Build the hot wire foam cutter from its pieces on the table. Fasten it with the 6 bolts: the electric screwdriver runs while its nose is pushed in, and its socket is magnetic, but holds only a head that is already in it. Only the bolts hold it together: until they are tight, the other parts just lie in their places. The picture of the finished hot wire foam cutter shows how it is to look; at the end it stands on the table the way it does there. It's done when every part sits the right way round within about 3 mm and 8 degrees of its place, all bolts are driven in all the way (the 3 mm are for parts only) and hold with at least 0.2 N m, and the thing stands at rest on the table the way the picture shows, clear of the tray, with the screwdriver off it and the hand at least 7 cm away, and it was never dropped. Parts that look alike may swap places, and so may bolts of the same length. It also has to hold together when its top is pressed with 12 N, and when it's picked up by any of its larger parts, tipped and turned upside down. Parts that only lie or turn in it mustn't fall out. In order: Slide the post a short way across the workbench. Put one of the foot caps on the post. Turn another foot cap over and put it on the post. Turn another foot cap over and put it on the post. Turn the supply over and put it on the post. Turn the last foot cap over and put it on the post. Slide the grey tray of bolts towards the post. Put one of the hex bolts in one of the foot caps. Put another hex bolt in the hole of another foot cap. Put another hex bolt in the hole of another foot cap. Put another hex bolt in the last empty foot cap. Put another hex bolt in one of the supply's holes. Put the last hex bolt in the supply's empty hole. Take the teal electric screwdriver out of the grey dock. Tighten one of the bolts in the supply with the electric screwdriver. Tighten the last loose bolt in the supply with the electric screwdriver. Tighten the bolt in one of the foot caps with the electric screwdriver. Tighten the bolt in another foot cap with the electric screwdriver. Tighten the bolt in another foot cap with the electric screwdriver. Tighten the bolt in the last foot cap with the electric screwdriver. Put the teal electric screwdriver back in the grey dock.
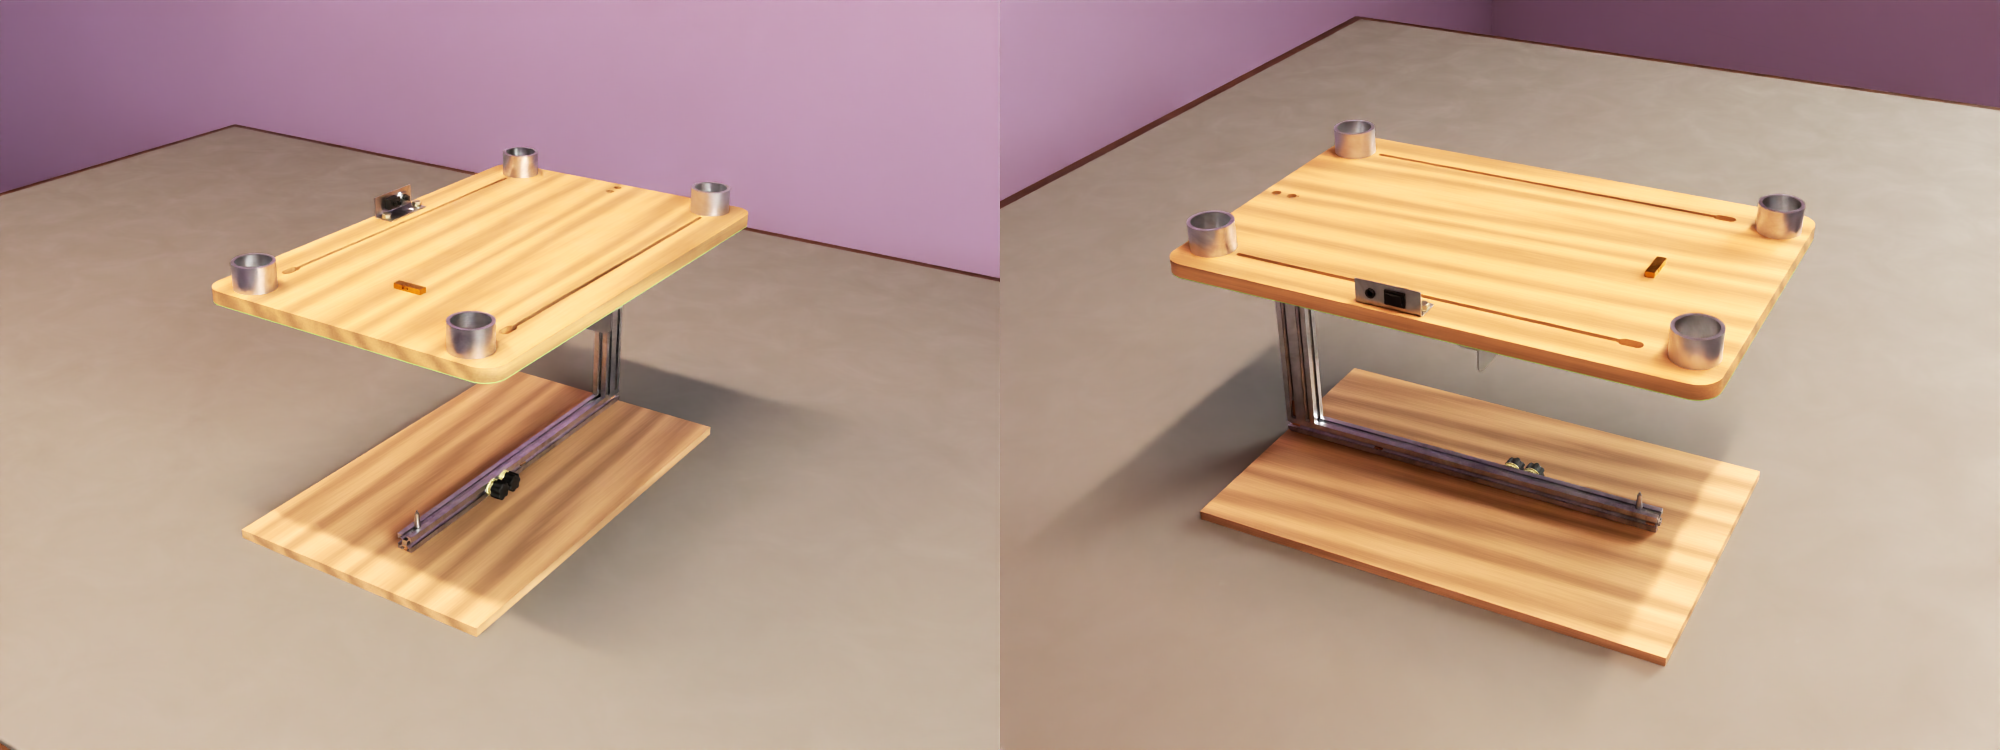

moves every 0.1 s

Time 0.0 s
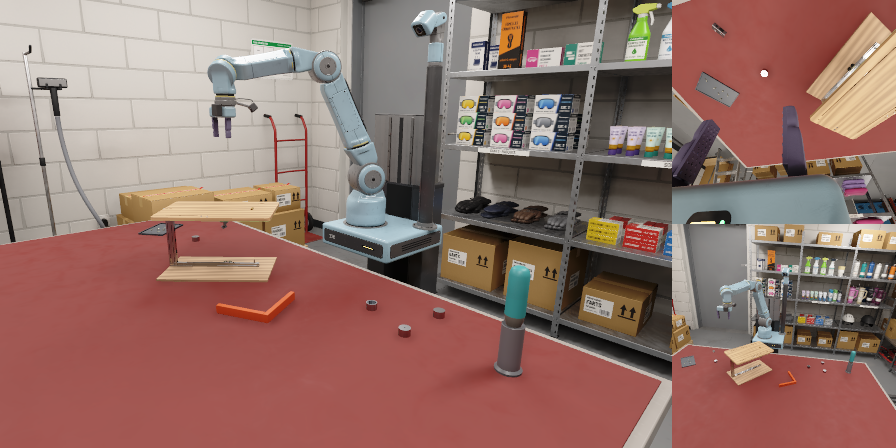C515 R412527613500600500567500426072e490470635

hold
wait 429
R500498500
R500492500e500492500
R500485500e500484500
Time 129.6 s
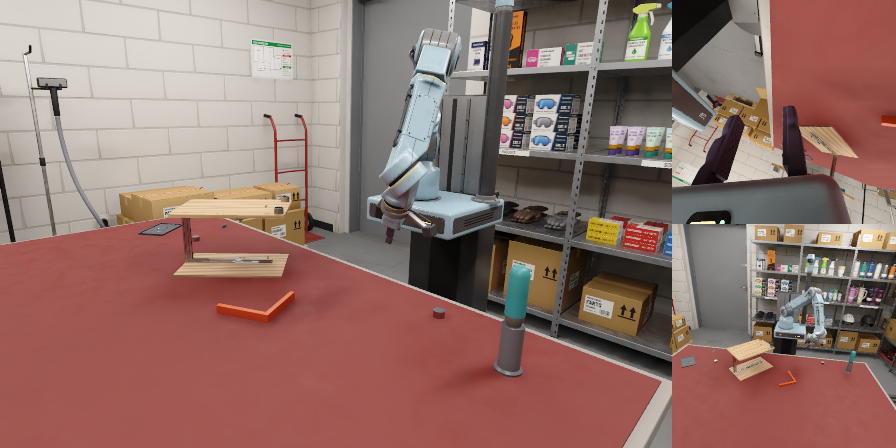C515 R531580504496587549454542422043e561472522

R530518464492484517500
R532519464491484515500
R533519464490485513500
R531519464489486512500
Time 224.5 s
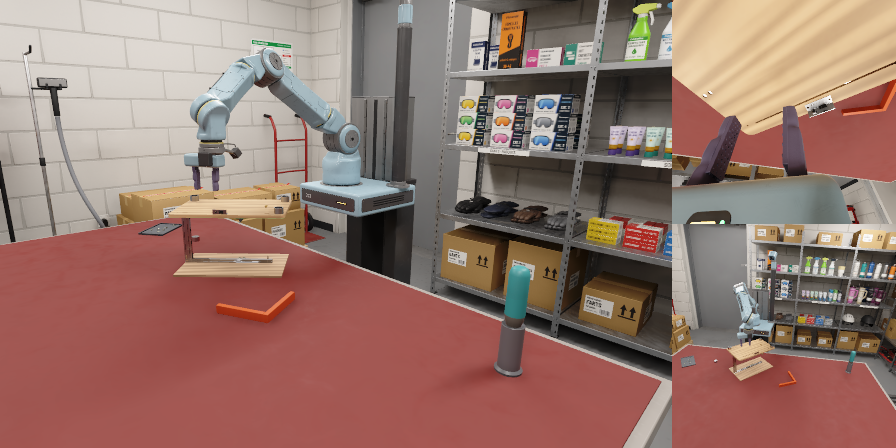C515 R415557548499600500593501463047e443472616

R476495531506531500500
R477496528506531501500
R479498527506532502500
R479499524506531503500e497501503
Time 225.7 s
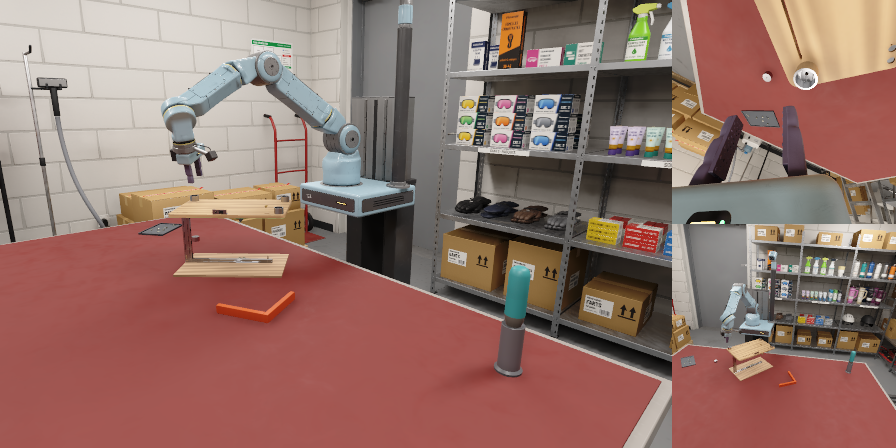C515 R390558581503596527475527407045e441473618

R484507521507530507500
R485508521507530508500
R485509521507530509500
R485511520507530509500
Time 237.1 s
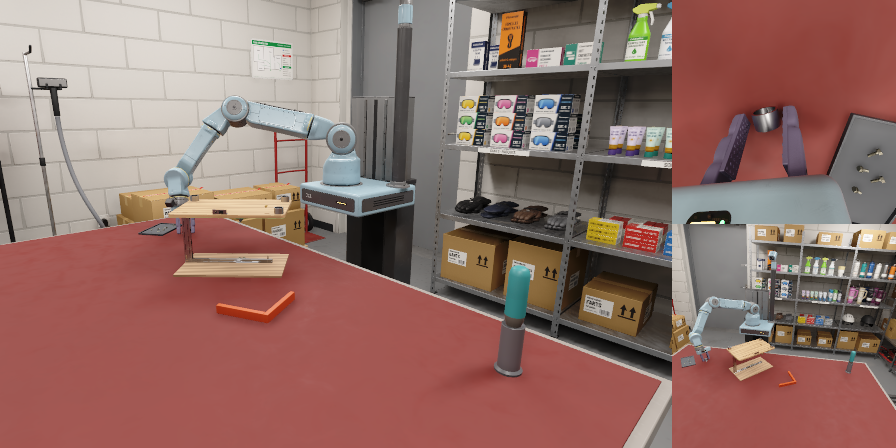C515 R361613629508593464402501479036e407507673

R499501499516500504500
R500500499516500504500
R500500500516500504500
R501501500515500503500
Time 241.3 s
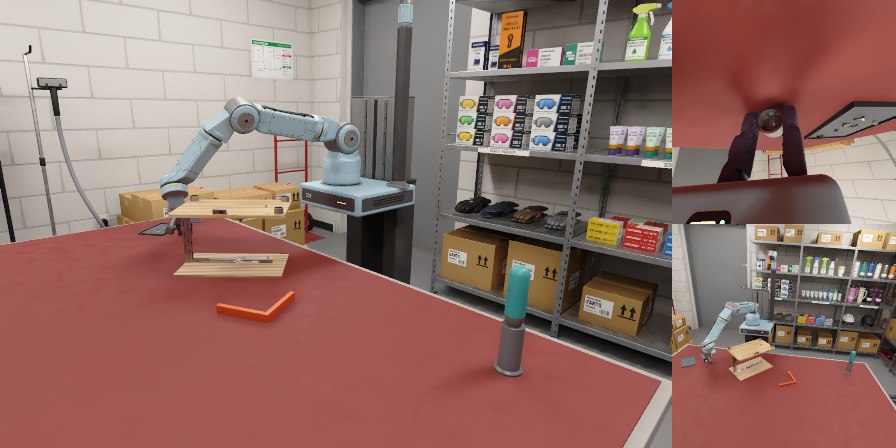C515 R362613629491591541402500480025e423509617

hold
hold
R500500500500500500496
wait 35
R500495500
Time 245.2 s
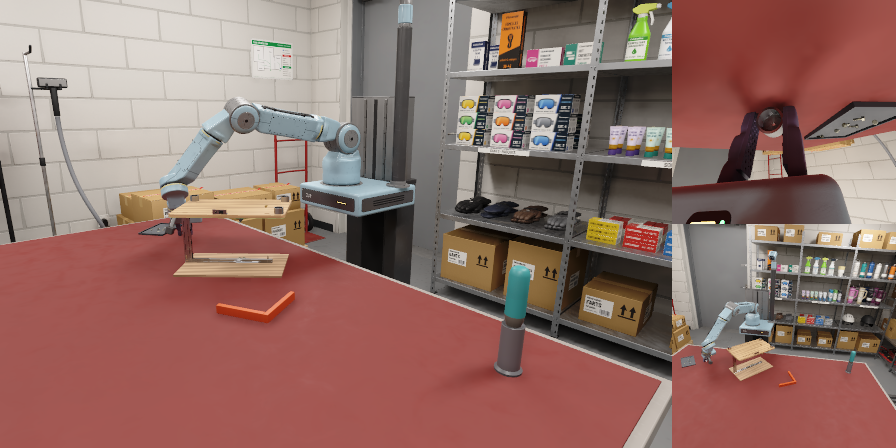C515 R362613629491591541402500480025e423509617

R499489500
R498481500501498500500
R497474499501495499500
R497470496503488496500
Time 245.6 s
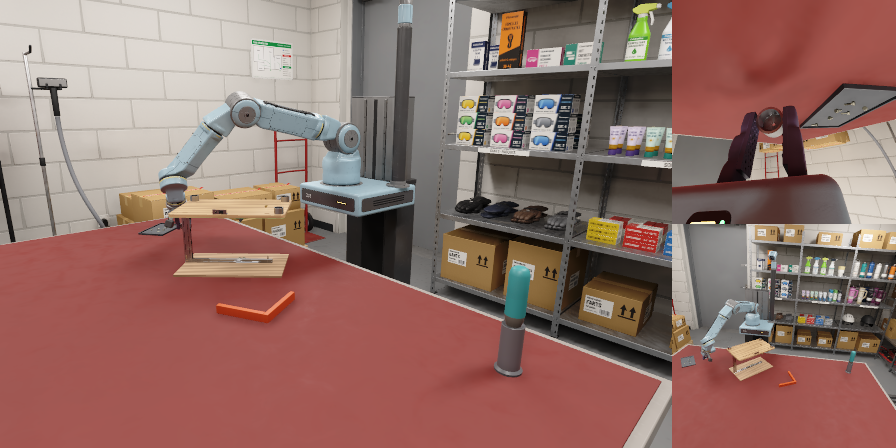C515 R361606629490590542403501476025e424503617

R496470492506480493500
R497474488507475491500e506486500
R500477485508473491500
R501478485509473491500
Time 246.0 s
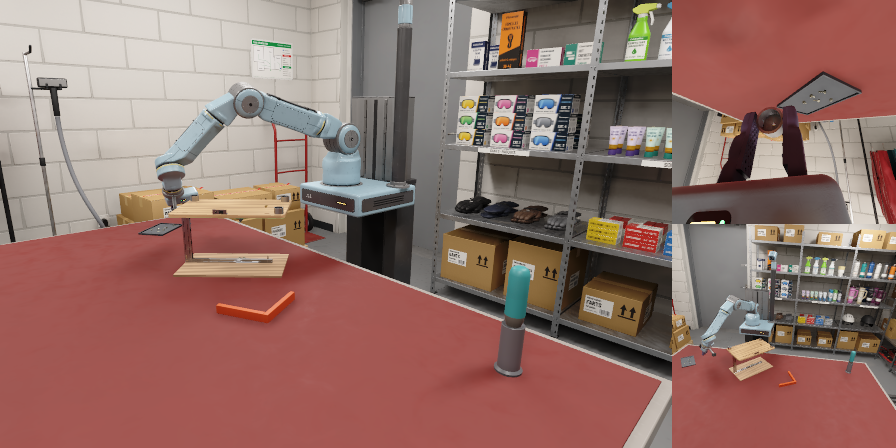C515 R360594624486588546418516445025e427496617

R503480482509473490500
R503481483509473490500
R504481483510472490500
R505483483511473490500
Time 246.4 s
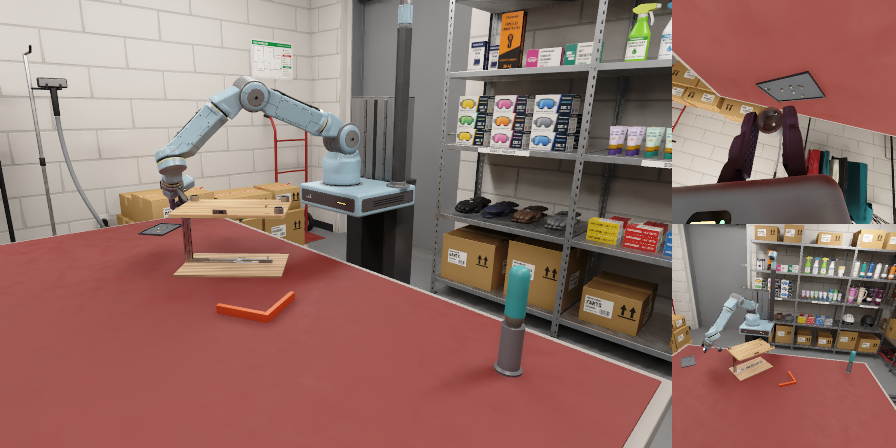C515 R362585617479584551451536421025e432492614

R505484483511473490500
R506484483511474490500
R506484482512474490500
R506485482513474490500
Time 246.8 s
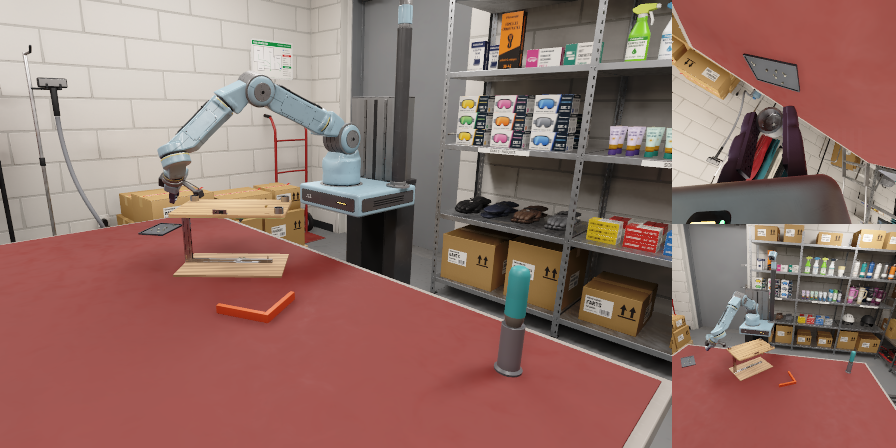C515 R364579610472580554486552416025e437488610

R506486481513474489500
R507485480514475489500
R507485480514476490500
R508486480515475490500
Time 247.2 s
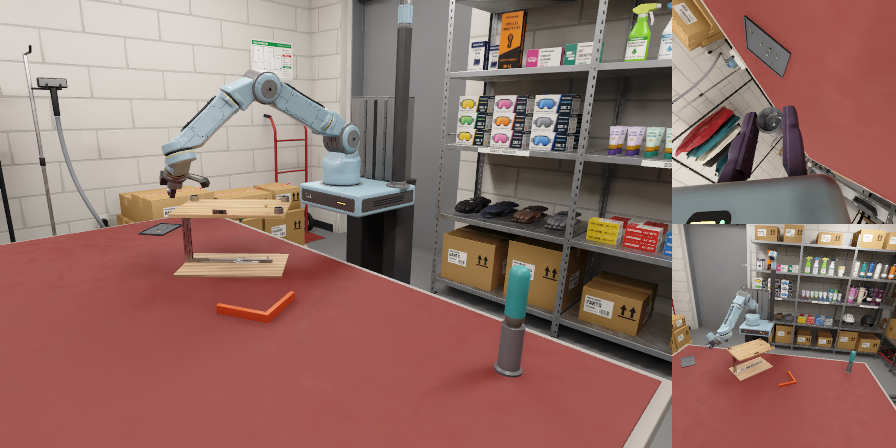C515 R366573602463574557527567430025e442486606

R507486480515475489500e510495494
R507487479516477489500
R507488478516477490500
R509489476517477490500
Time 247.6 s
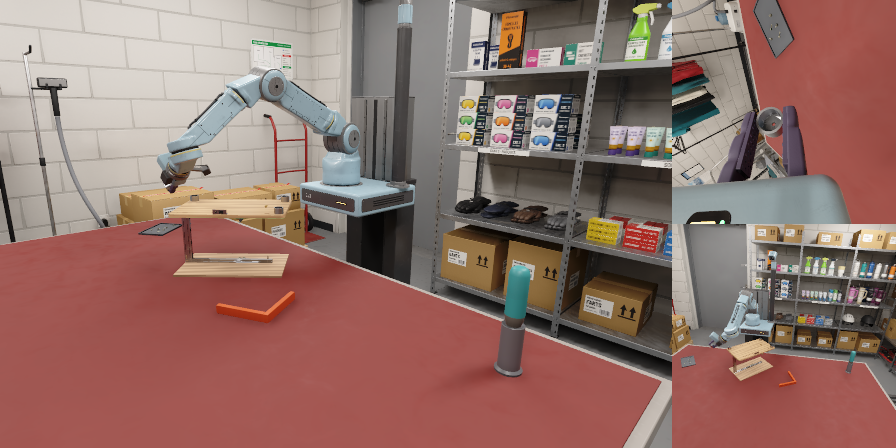C515 R370566592453567558561572467025e447485602

R508488476518477490500
R509489475518477489500
R511489474518478489500
R511490474519479490500
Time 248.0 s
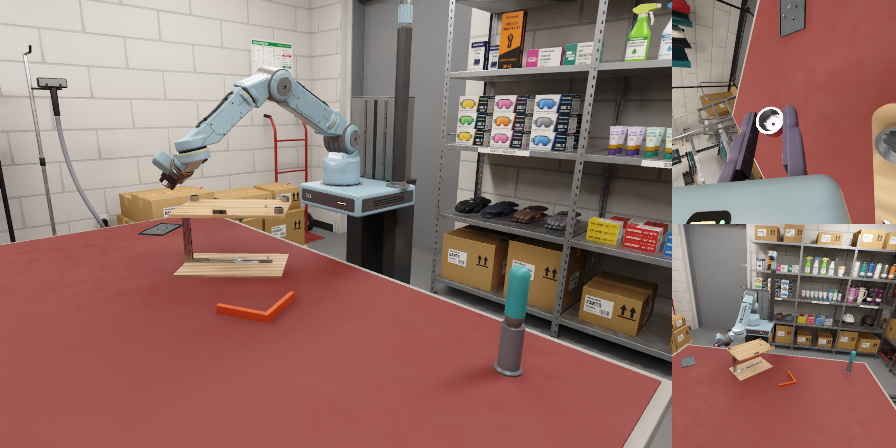C515 R374561581444560557577563510025e453485598

R510492473520479491500
R512493472520479491500
R514493470521479491500
R516495468522480491500
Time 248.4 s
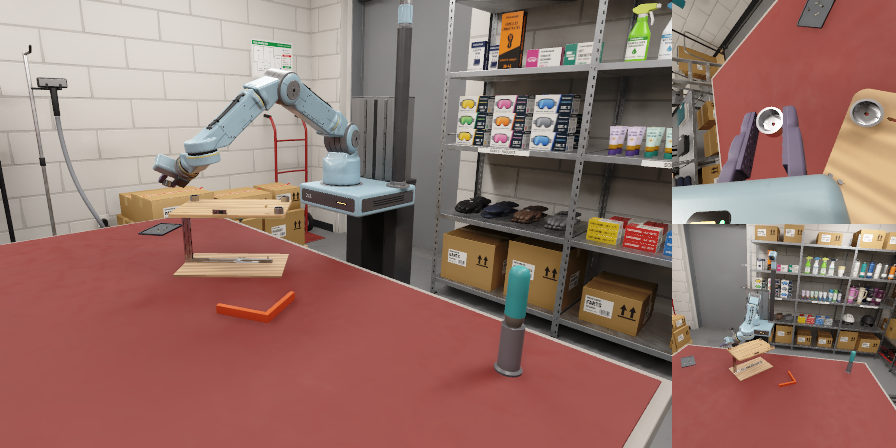C515 R379558568434552554575542551025e459488592

R517498466522481491500
R519502462521483492500
R522507459520484492500
R520512462516488494500
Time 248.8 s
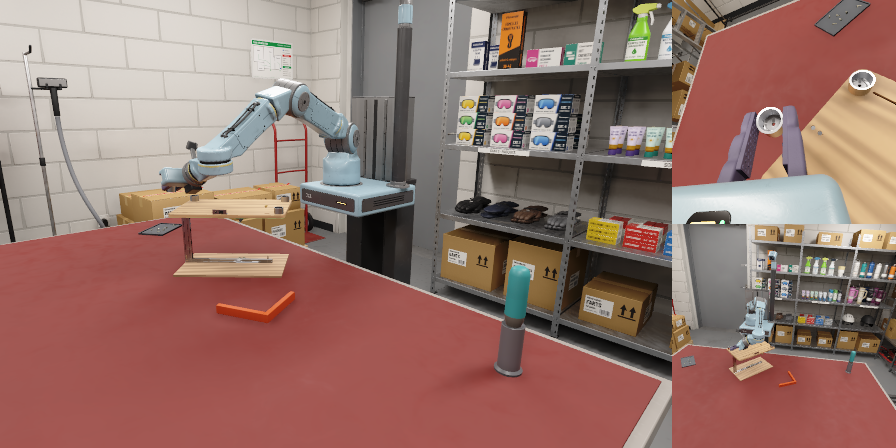C515 R387558552427545551561511578025e466497584

R517514469511492497500
R511513480506496498500
R508510487502498499500
R504505494
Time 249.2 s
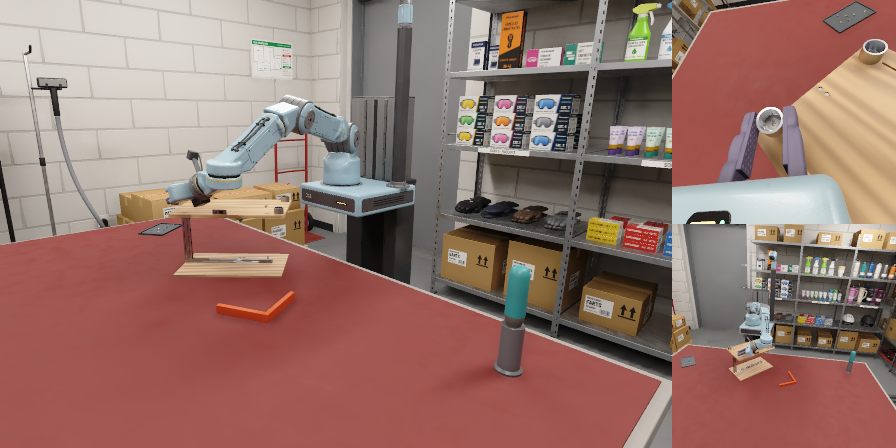C515 R392564541424542550555500583025e470508579

hold
hold
hold
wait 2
R500500500501500500500
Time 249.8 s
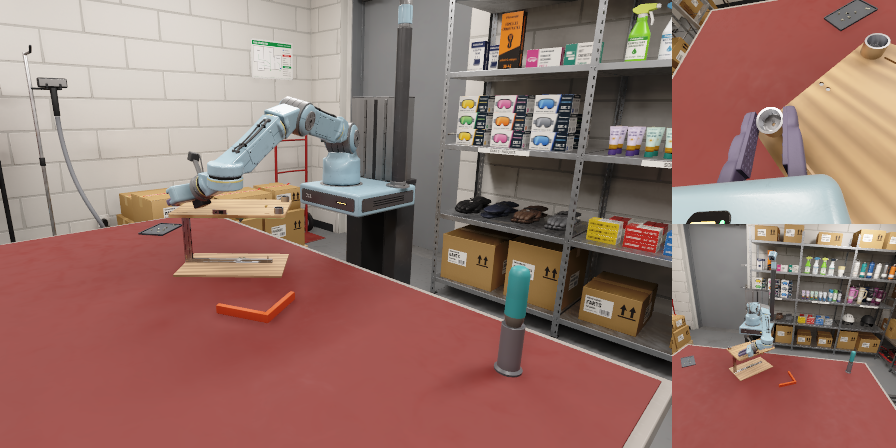C515 R393564541424542550555501583025e470509579

hold
hold
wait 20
R499501500
R499505501
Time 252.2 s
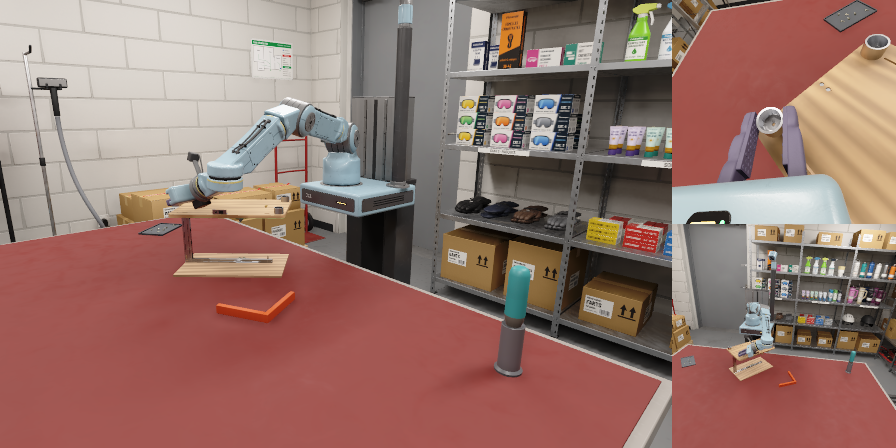C515 R393564541424542550555500583025e470509579

R499509501
R499510501
R499508500
R500505500
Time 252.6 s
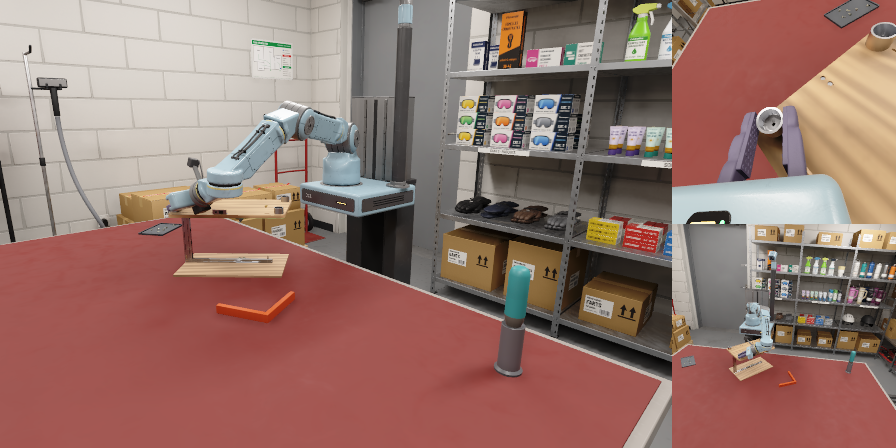C515 R392568541424542550555500583025e469512579

hold
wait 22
R501501500
R501502500
hold
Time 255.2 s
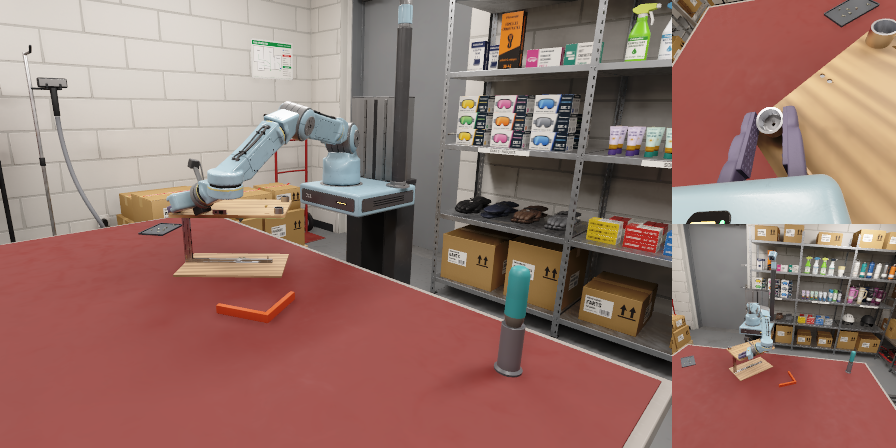C515 R393569541424542550555500583025e469512579

hold
hold
hold
R500501500500500500515
R500501500500500500507
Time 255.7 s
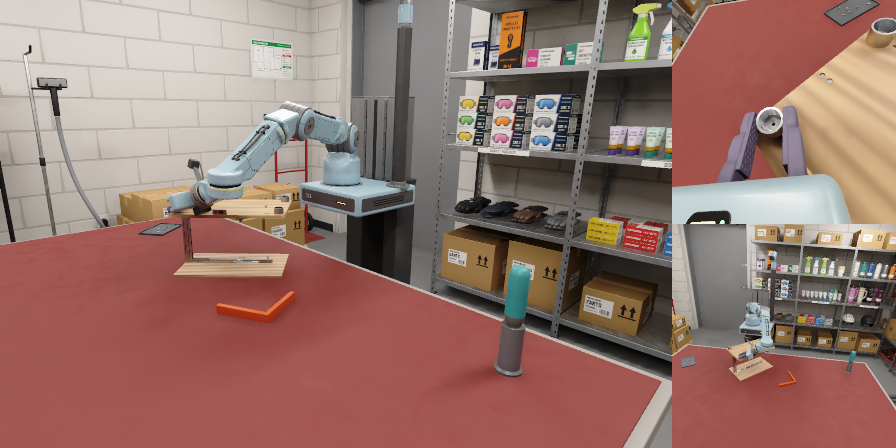C515 R393569541424542550555500583031e469512579

hold
hold
hold
hold
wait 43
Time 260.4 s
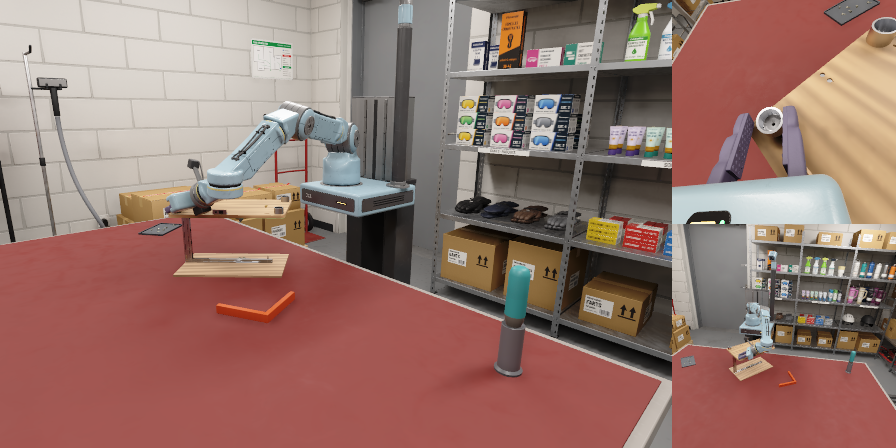C515 R393569541424542550555500583032e469512579

R500497500500500501504
R501491501
R501484502
R500478502
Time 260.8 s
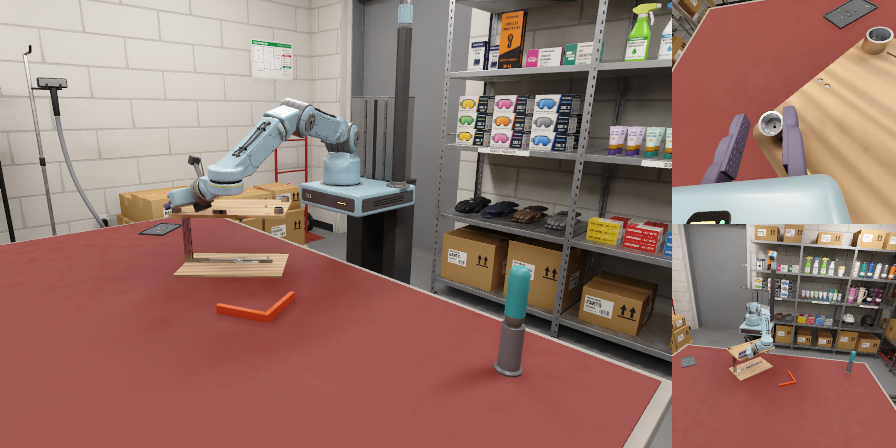C515 R393565542424542550555500583036e470509579

R498480506498502500500
R495486513495505500500
R490494522490509501497
R487498529484515503500
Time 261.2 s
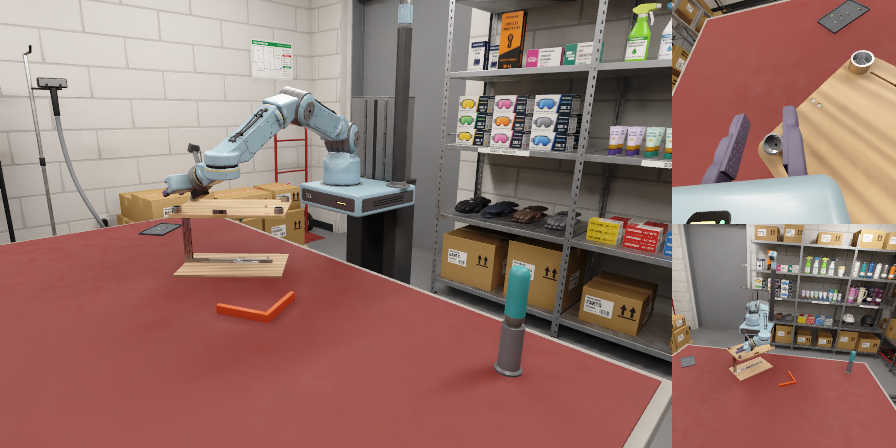C515 R391559547427545552561507579035e469501582

R486502532480519504496
R487506531479521504500
R488508530479523505500
R488509529479523505500
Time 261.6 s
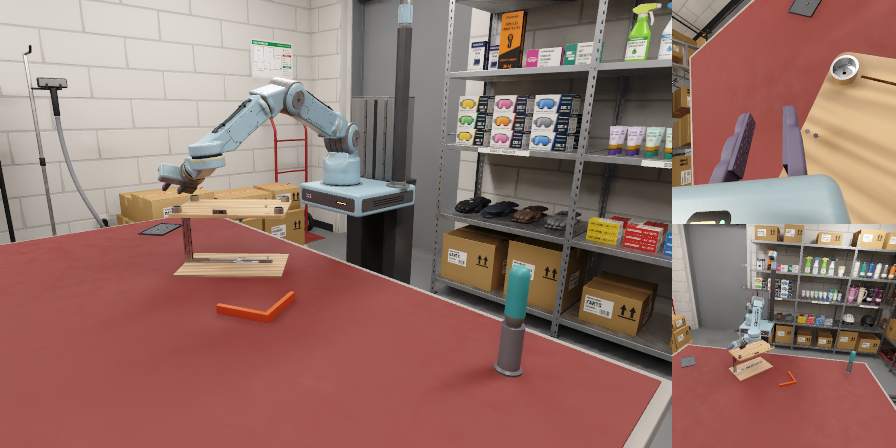C515 R386561559439556556578530555031e461494588

R489509528480523505497
R489509527481524506500
R488509527482525507500
R488509526483525506500
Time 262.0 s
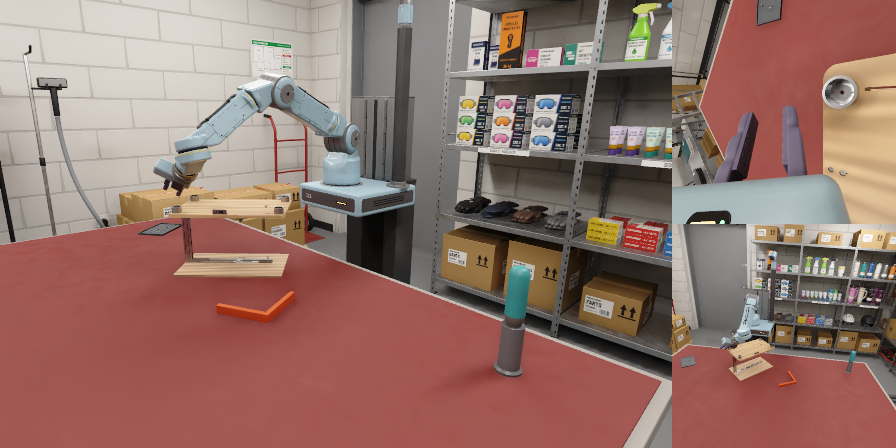C515 R380565573455569557586550507028e453490595

R489509526483526506500
R490510525484526507500
R491511525485527507497
R491512524486527507507
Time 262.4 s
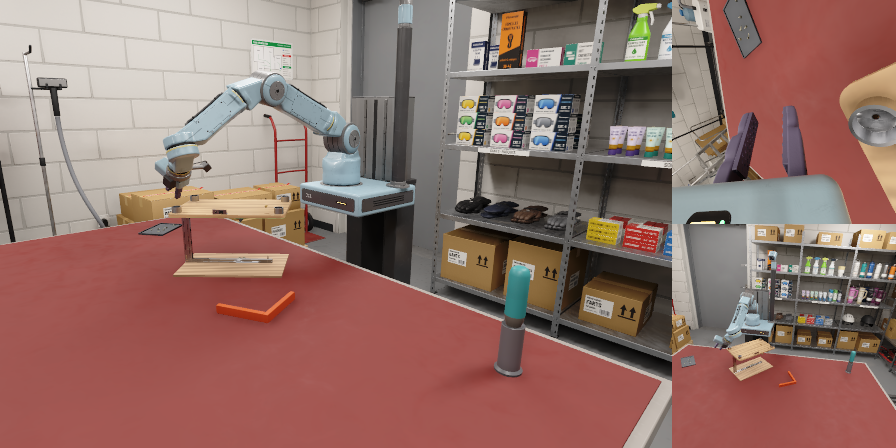C515 R376570584470578554574555462026e446488601

R491512524486527507500
R491512523487527507500
R490511523488528507500e482499518
R490511522488528507500
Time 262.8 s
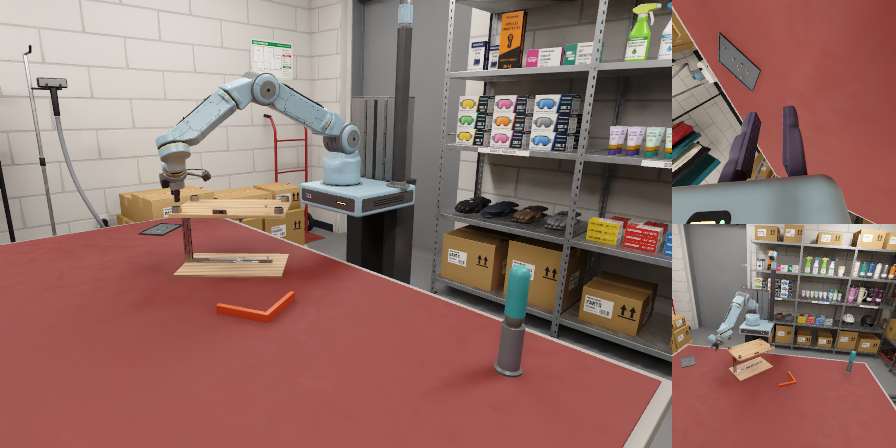C515 R372575594482586548544551426025e439488608

R490511522488528506497
R490510521489528506500
R489511522490529506500
R490511521491529506500
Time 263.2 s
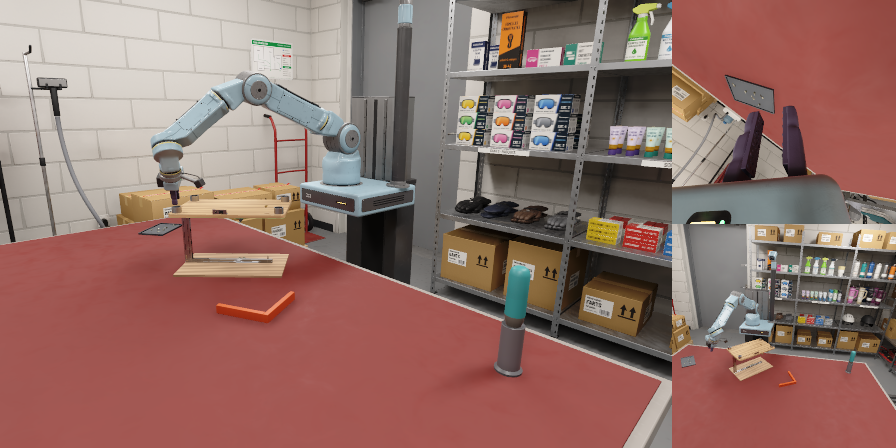C515 R368580604492592539502539408022e432488615

R490511521491529506500
R490512522491529506500
R489512522492529506503
R488511522492530505500
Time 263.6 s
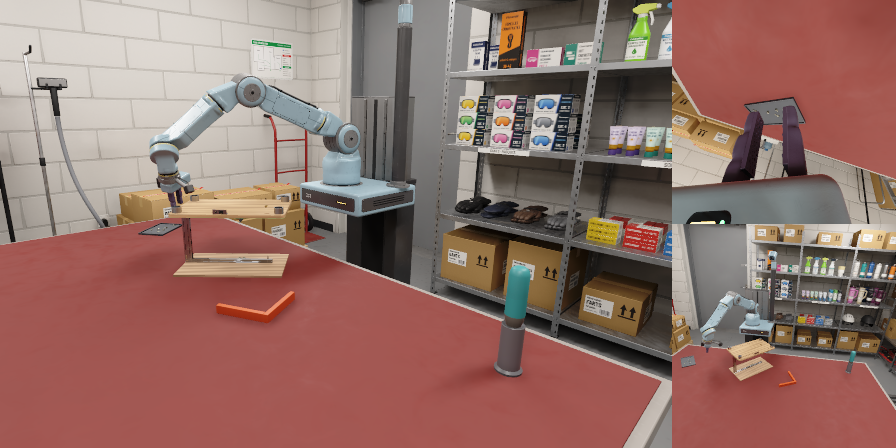C515 R364584612498595530464527411022e427489622

R489511522492530505494
R489513523493530505500
R489514523493529504500
R488515523493530504500
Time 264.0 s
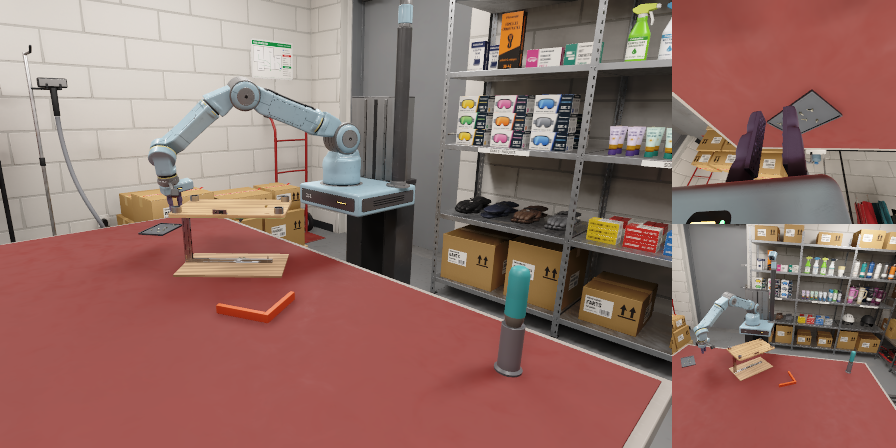C515 R359590623502598518422513439020e422492629

R487514524494530504500
R487514524494530504500
R487516525494530504500
R488517527494530503500
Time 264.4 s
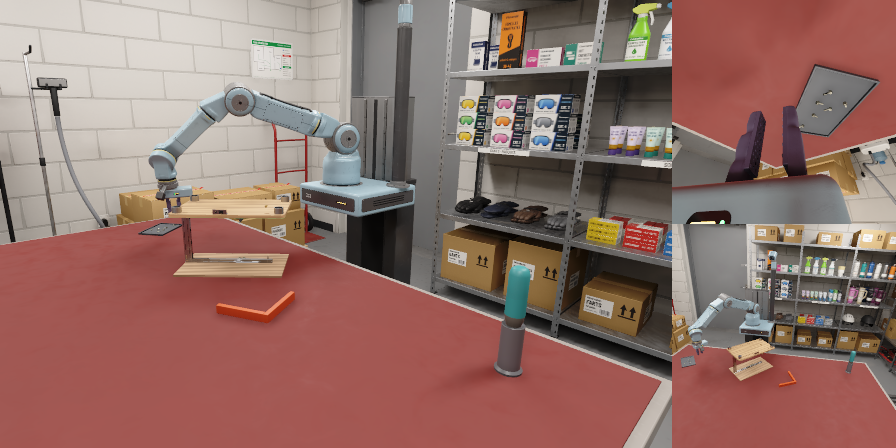C515 R353597634502600508402504479020e417497636

R488519527494527502500
R487520526495524502500
R488518522497517502500
R492513515498509501500
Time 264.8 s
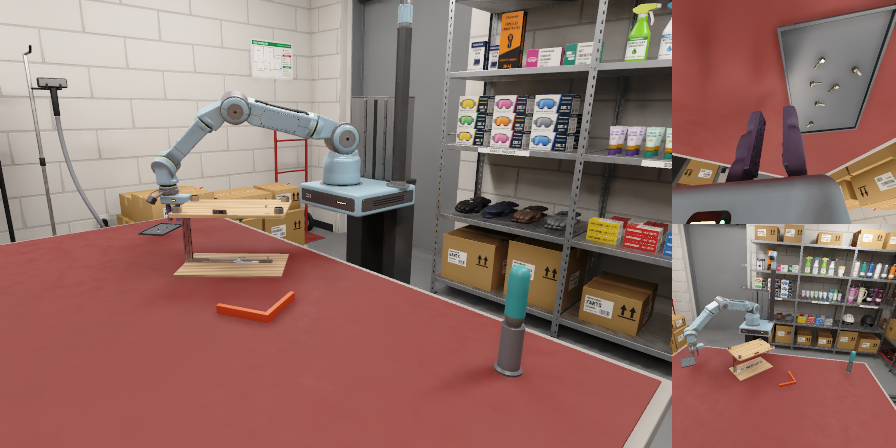C515 R349604644501600501401501512020e412504643

R496507509499504501500
R498503503
R500501501500500500500
hold
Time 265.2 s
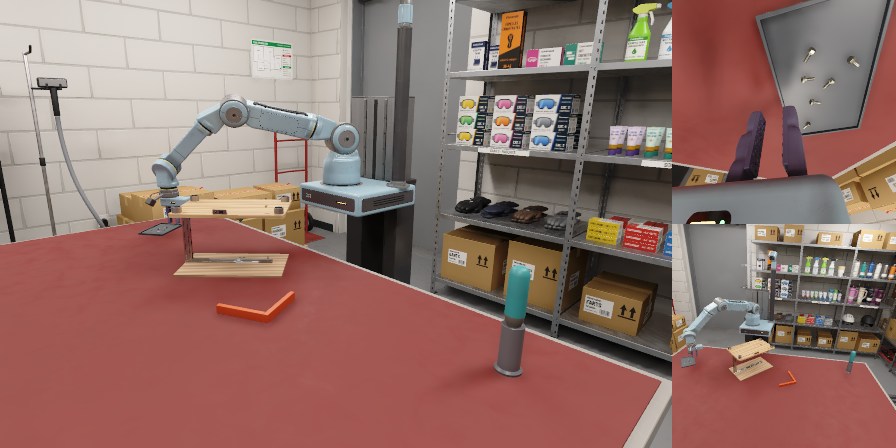C515 R347607647500600500402500518020e411505645

hold
hold
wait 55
R500500500500500500496
R500502500
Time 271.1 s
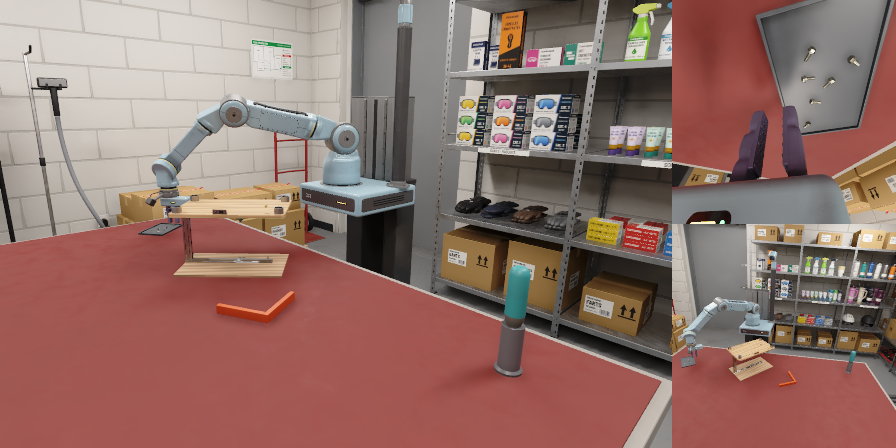C515 R347607647500600500402500518017e411505645

R500506500500500500495
R500510501
R500512501
R500511500
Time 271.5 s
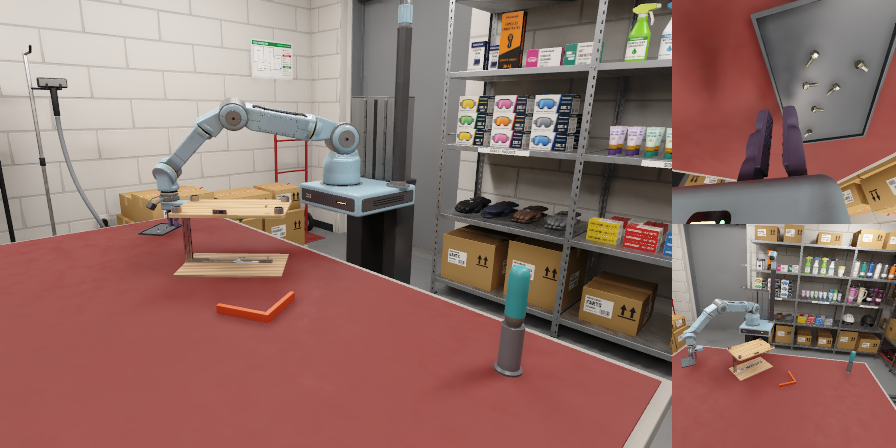C515 R347611648500600500402500518012e410508645

R500508500
R500505500
R500502500
hold
hold
